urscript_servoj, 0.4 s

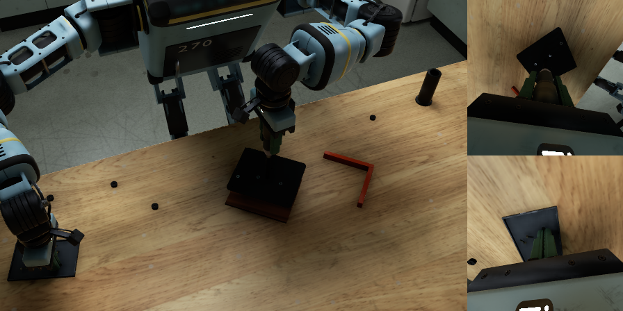R joints 107 70 -87 81 -93 79 -63, 515 -522 15, 0 -1 -100, 97 -25 0, 2. L joints 128 11 -82 86 -84 100 -9, 504 -2 210, 0 0 -100, -100 -9 0, 35. Torso joints 348. Camera 1156 -320 1022, -61 22 -77, 35 94 -1
servoj([1.8668, 1.2150, -1.5232, 1.4176, -1.6274, 1.3760, -1.1056]) # right
rq_move(251) # right
servoj([2.2329, 0.1878, -1.4269, 1.5063, -1.4670, 1.7411, -0.1486]) # left
rq_move(175) # left
set_torso([0.348])

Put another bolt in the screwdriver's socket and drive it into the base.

servoj([1.8668, 1.2139, -1.5232, 1.4159, -1.6272, 1.3759, -1.1062]) # right
rq_move(255) # right
servoj([2.2264, 0.1881, -1.4315, 1.5092, -1.4730, 1.7357, -0.1480]) # left
rq_move(255) # left
